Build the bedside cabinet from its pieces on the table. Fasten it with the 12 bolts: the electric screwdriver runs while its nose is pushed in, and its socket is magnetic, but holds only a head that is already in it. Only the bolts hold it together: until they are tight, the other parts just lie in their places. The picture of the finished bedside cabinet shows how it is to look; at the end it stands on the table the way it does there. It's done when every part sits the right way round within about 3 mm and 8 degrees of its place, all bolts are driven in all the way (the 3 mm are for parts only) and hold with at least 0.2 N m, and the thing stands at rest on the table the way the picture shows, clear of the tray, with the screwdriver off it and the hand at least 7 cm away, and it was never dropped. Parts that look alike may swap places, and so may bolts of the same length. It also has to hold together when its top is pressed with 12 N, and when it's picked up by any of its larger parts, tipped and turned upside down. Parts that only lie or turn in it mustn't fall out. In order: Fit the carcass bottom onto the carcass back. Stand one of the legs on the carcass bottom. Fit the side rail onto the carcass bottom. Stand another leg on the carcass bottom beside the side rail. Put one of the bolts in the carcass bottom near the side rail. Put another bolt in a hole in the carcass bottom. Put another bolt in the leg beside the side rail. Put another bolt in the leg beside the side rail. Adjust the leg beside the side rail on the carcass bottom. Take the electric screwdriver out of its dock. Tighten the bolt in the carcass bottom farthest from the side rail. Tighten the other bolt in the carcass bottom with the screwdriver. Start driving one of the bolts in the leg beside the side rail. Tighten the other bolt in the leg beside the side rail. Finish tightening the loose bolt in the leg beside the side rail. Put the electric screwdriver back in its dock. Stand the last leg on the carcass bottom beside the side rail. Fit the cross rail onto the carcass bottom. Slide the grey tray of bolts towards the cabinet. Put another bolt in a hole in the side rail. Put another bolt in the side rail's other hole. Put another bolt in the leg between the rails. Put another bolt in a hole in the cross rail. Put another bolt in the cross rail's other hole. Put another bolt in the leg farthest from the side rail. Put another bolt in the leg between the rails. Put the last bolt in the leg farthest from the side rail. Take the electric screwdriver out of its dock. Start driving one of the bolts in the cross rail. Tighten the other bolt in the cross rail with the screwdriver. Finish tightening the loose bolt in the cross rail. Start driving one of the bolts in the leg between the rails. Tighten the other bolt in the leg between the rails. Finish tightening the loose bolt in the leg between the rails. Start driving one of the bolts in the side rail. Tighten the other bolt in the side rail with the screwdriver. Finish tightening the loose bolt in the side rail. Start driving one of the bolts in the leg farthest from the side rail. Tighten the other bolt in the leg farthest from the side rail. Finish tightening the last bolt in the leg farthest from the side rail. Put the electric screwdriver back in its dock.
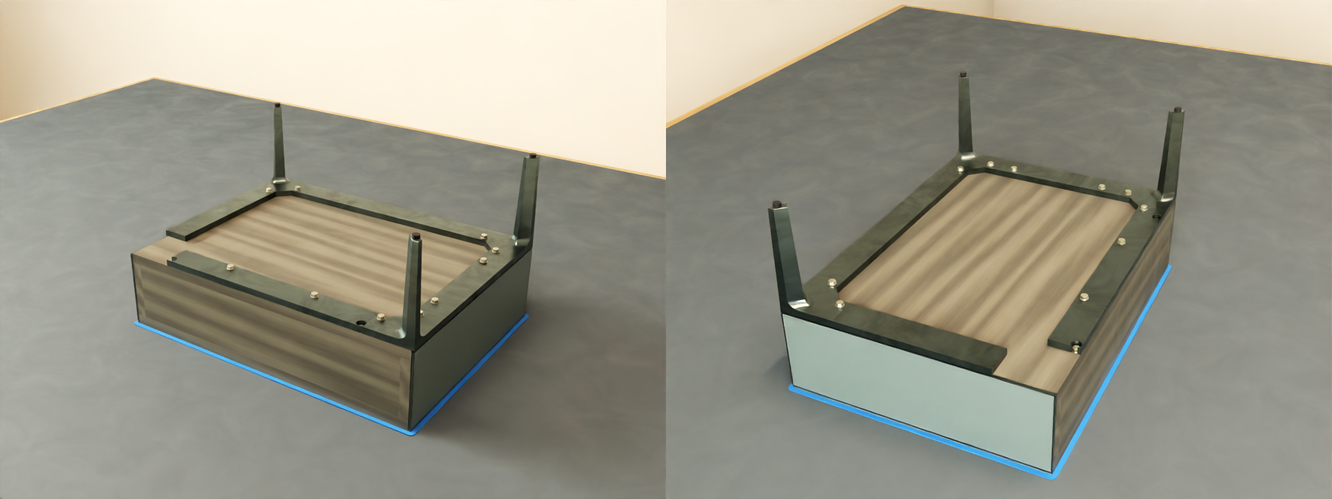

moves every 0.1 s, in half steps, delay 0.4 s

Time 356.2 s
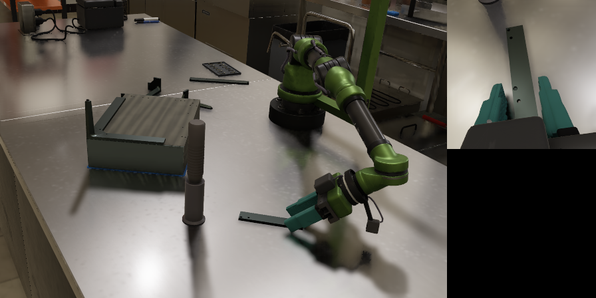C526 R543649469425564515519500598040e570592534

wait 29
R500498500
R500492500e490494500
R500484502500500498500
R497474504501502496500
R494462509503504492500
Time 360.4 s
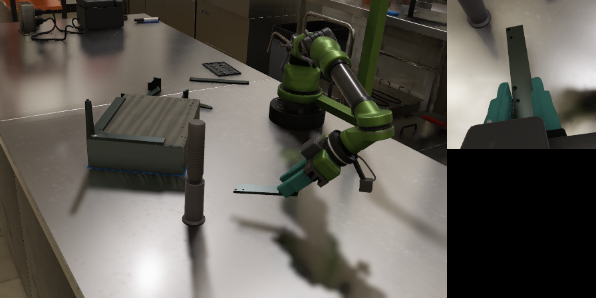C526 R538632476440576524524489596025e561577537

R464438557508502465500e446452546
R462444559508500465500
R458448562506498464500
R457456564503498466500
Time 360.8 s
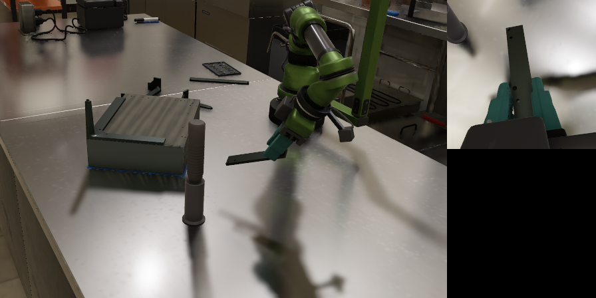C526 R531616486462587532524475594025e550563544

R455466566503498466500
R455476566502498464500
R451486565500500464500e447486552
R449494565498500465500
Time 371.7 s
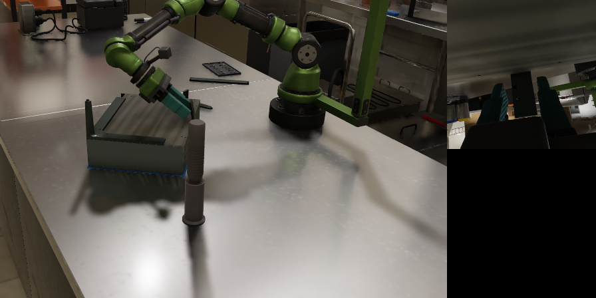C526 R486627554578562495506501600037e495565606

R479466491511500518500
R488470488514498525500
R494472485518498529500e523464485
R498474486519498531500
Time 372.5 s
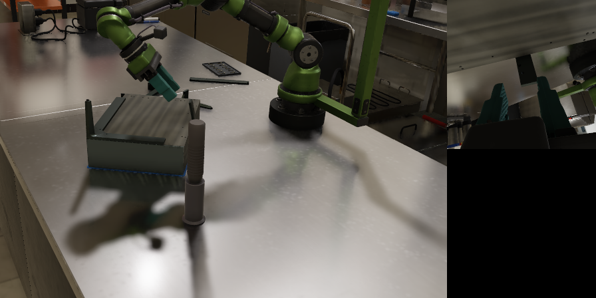C526 R477614551564577503506491599037e499559599

R513476482515500533500
R515478482515498533503
R519478483515498533500
R521480485513500534500
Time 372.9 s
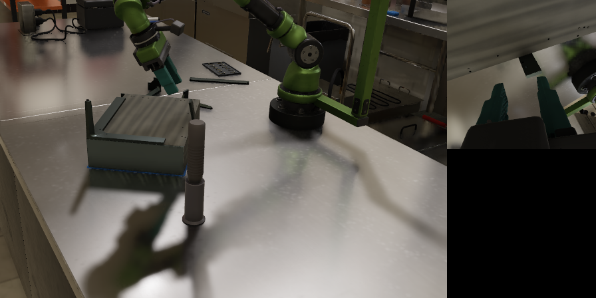C526 R478609548544589514509480598037e507550595

R520484489513500534500
R522486491513500534500
R522488491511500534500
R523490494508498536500e536476502
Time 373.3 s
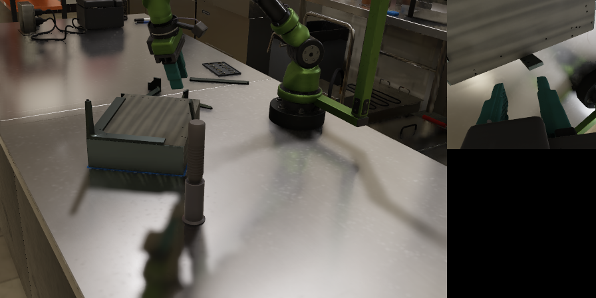C526 R481604544520595524515472595037e515542592

R523494498508498536500
R524496502506496535500
R524500504506496535500
R521502505504494535500
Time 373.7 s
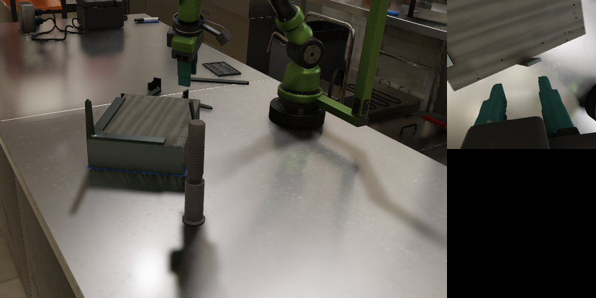C526 R486601542495594532523469592040e525535591

R517506507502492535500
R515512508501492535500
R512518512499490534500
R510522514495486534500
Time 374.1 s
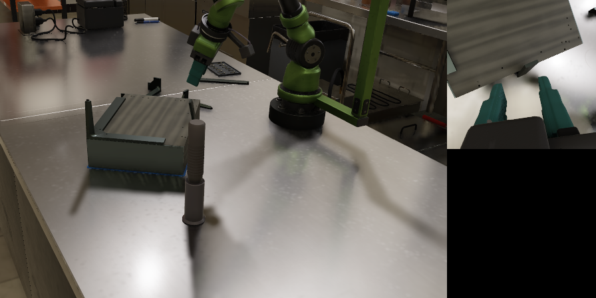C526 R491600542469588537528472592040e533530592

R508530515493484531500
R507542517492482527500
R507554521489480520500
R506560523486480514500
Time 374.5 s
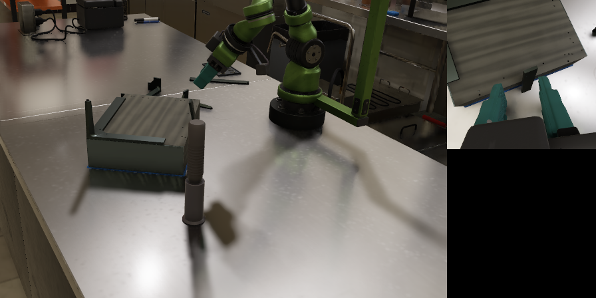C526 R494602544445576534529479593040e541527594

R506560523487482506500
R505552521489486502500
R503538517492492499500
R502522511494496497500
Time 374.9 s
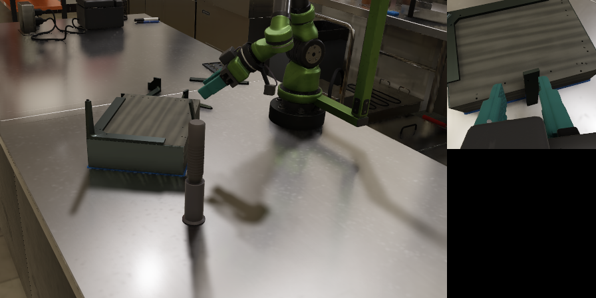C526 R495610547428566523521489597040e545525596

hold
R500502502
R500500500
hold
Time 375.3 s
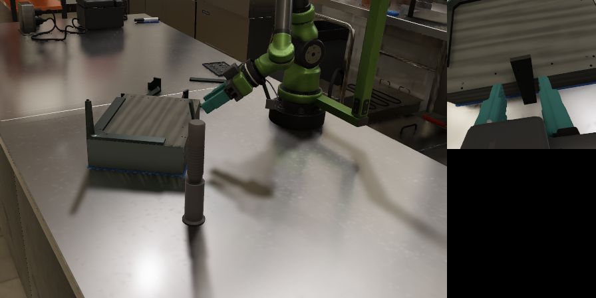C526 R496622552424564507509499600040e545525597

hold
hold
hold
hold
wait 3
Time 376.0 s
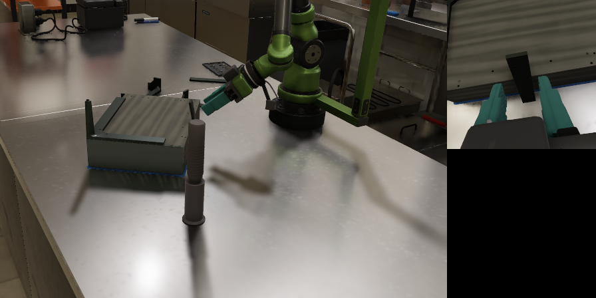C526 R497623553424565506508500600040e545525597

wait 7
R498502500
R494506501
R489510502
R484514501
R481516503e470510495
R479516503
R482514501
R486510500
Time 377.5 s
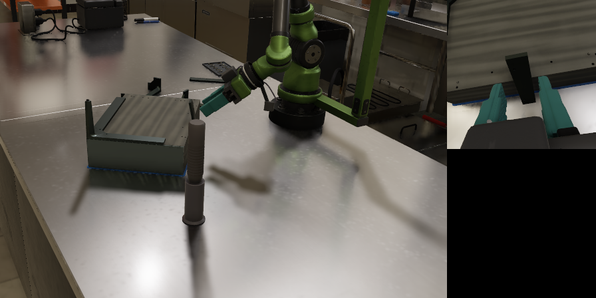C526 R495624553424565506508500600040e543525596

R492508501
hold
R498502500
R500500500500500500460
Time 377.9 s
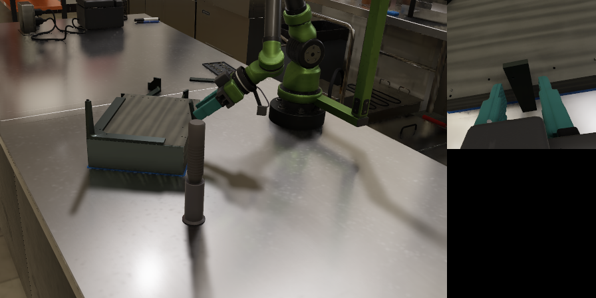C526 R491628553424565506508500600040e538527595

R500500500
hold
hold
hold
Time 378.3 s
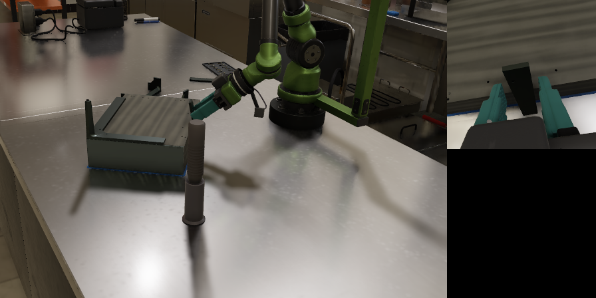C526 R490629553424565506508500600040e536528595

hold
hold
hold
hold
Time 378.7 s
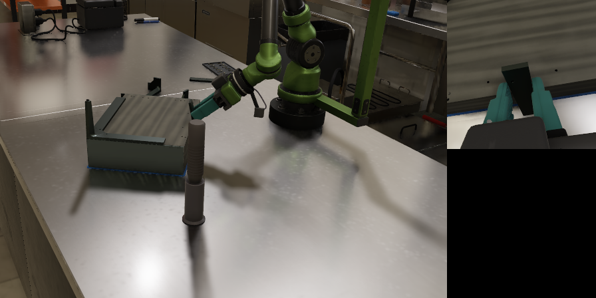C526 R490629553424565506508500600025e536528595

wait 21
R500498500
R500494500
R500484500
R498474502503500496500
R495462505505502493500
R492450511506502487500
R489446517507502481500
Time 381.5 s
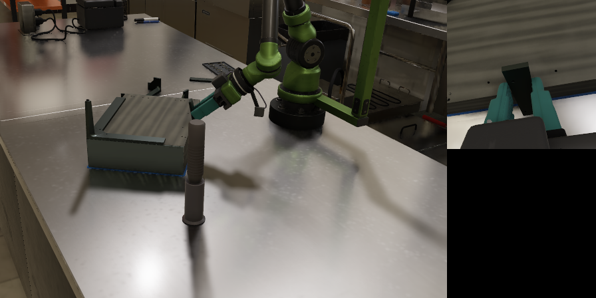C526 R490628553424565506508500600025e537528595

R486448522506500475500
R485456530503500470500
R486466538499500467500
R485474544498500465500
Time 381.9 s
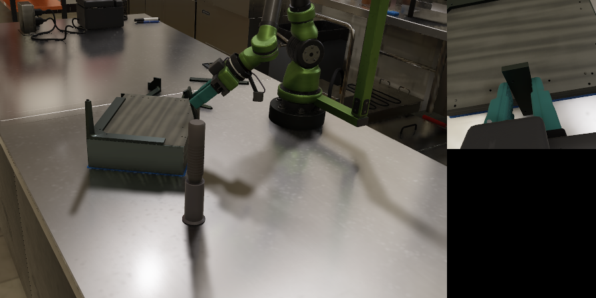C526 R489619555429570510509495599025e545524600

R483482546494498465500
R481488545491498466500
R479494545491500466500
R479502545489500466500
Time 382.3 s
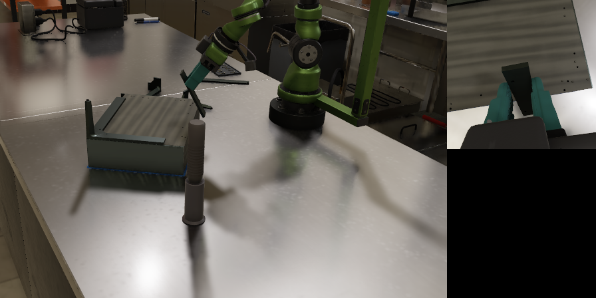C526 R485610562447584511508492599025e558521606

R477508543489498466500
R477510543489498468500
R477516541491500466500
R474520538491502466500
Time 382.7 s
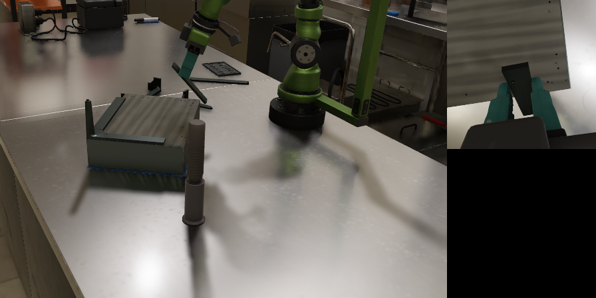C526 R481608572470595505506497600025e558521608

R470522538493500467500
R468524537493500467500
R464530533496502465500
R459534528498502465500
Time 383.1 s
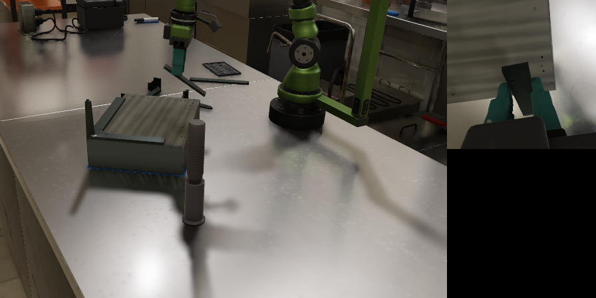C526 R476611581495600497506503600025e546523611

R454538521499500465500
R454538519503498468500
R460536512504498474500
R467532505503500480500
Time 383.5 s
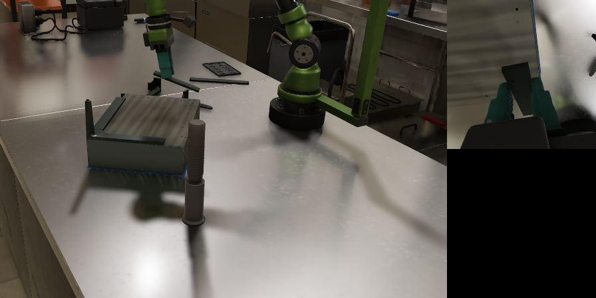C526 R469615588517598493508505600025e527531617

R475524502502500486500
R486514502501500492500
hold
hold
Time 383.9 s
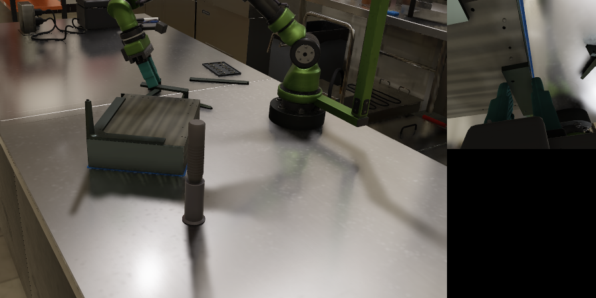C526 R459624592542591495508502600025e507547617

hold
hold
R500500500
R500500500500500498500
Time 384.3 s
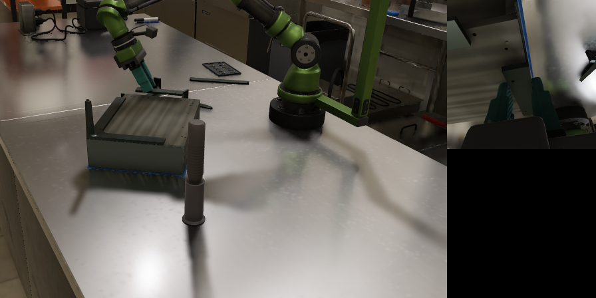C526 R456627592546589496508501600025e501554615

hold
hold
hold
hold
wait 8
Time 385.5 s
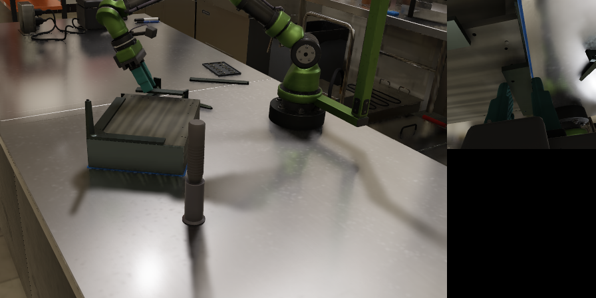C526 R456627592547588496508500600025e501555614

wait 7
R500502500
R500504500
R500510500
R500514500500502498500
R500514502e493512507
R500510500
R500508500
R500506500
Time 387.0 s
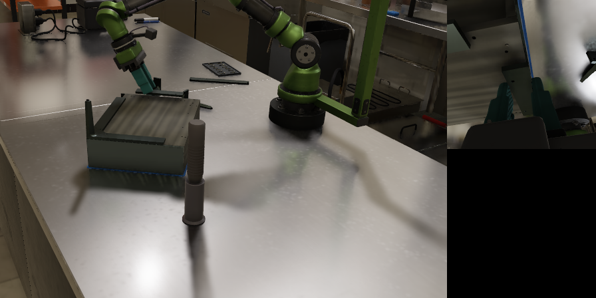C526 R456628592547588496508500600025e501555614

R500504500
hold
hold
hold
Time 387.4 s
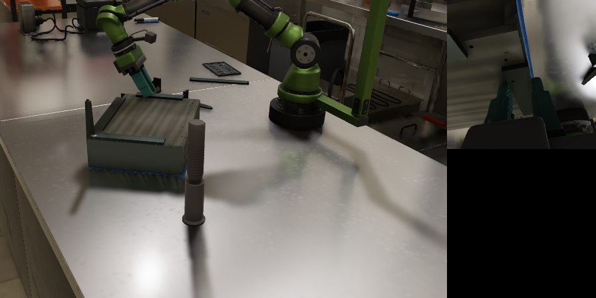C526 R456631592548588496509500600025e500556615

hold
hold
hold
hold
hold
hold
R500502500
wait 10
R500502500500500500515
R500502500500500500509
hold
hold
hold
hold
hold
hold
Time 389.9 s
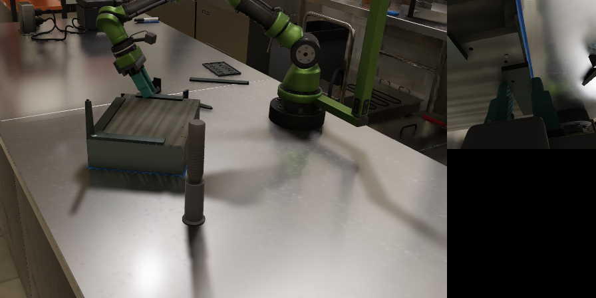C526 R456631592548588496509500600025e500557615

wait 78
R500498500
R498494500
R494486499
R488476500
R484466501
R483464507502496500500
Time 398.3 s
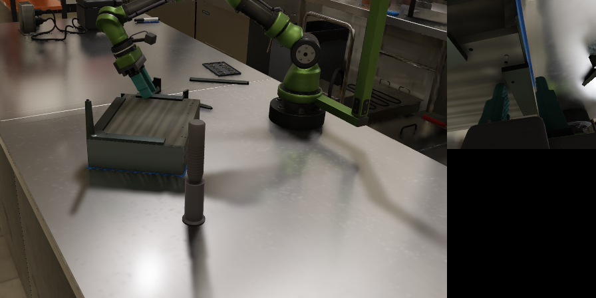C526 R456631592548588496509500600034e500557615

R485468516502492500500
R491480529500484498500
R498496540500478498500
R505514547502472498500
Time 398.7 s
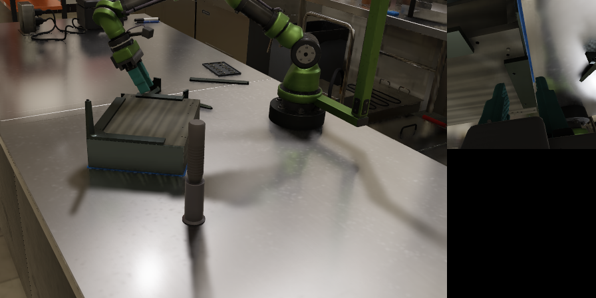C526 R454626592547588496509500600034e499557614

R510524554504468499503
R511530555506466499500
R510530552507464497500
R508530550507466495495
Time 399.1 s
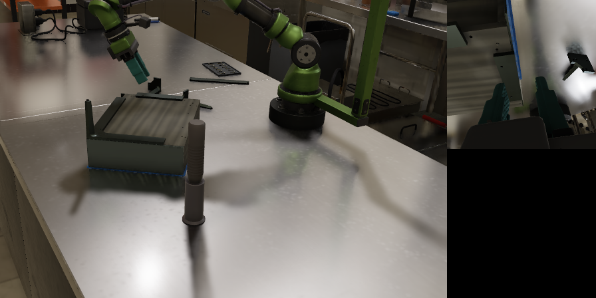C526 R452622597548588501498499600034e499558613

R506528550507466493500
R505526547507466493500
R505526543507466493505
R501524543508468491500e497506508
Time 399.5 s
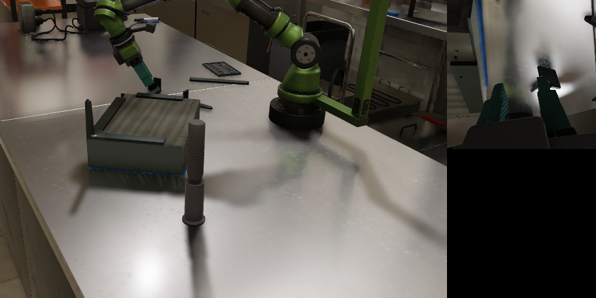C526 R454628609547587517473496596037e500557615

R499522542508468491500
R497520542506468491500
R495518542506466491500
R492520539508466489500
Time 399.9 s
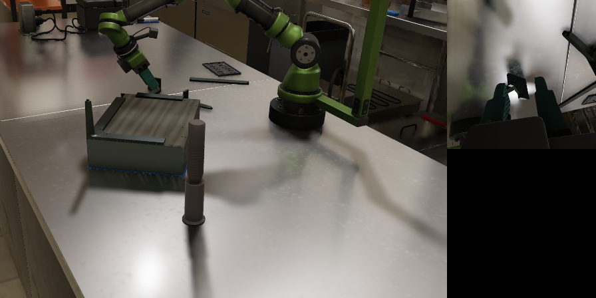C526 R455634619545583533450493586032e500557616

R488518539508468489500
R487516541506468489500
R487516544506468491500
R485512540506472491500
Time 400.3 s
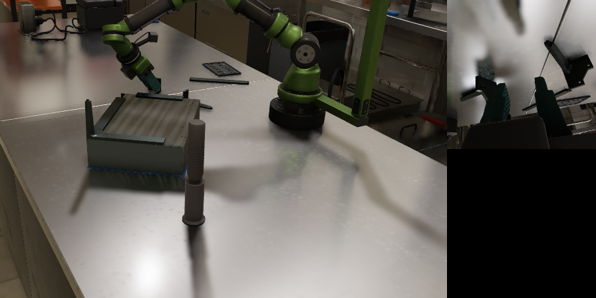C526 R454638628541578547430494571032e499559617

R484508534503478492500
R488506524503486494500
R494504515503492496500
R497500506
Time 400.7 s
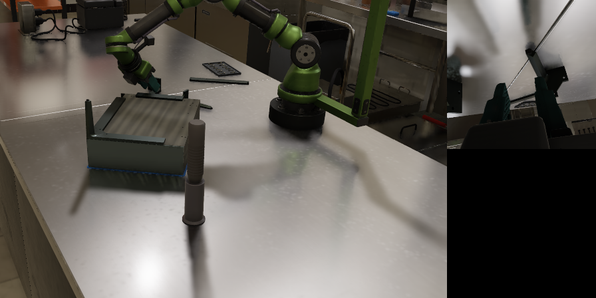C526 R452642637534572560414497552032e498561616

R500498502500498500500
hold
R500500500
hold
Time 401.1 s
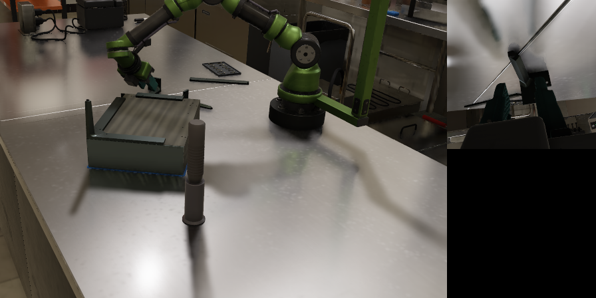C526 R449643643530569566409500541032e497562617

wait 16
R500504502
R501508506
R504512511
R508516513
R510518516
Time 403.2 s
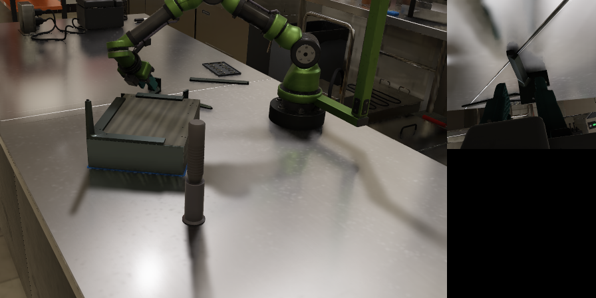C526 R449643643529569566409500540032e497562617

R509518518
R508516515
R507512509
R503508505
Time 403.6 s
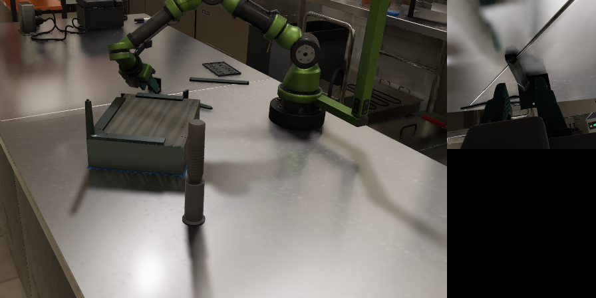C526 R450646645529569566409500540032e497563618

R499504504e500502510
hold
hold
hold
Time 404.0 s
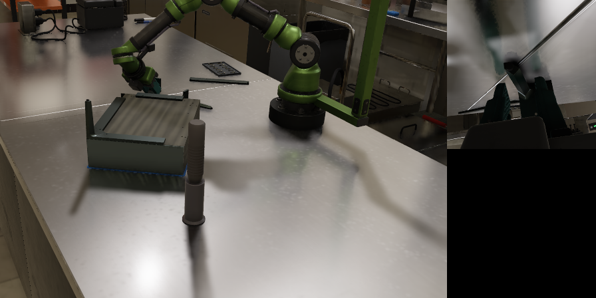C526 R452649648529569566409500540032e497563620

R500500500500500500468
hold
hold
hold
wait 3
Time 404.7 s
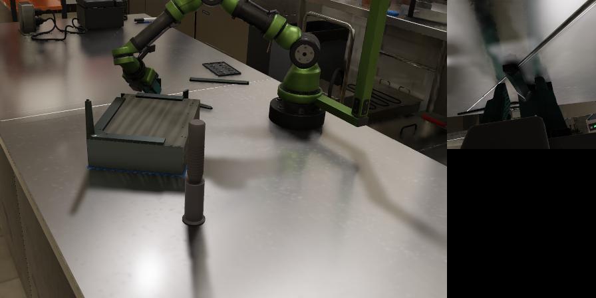C526 R451650649529569566409500540032e496564621

hold
hold
hold
hold
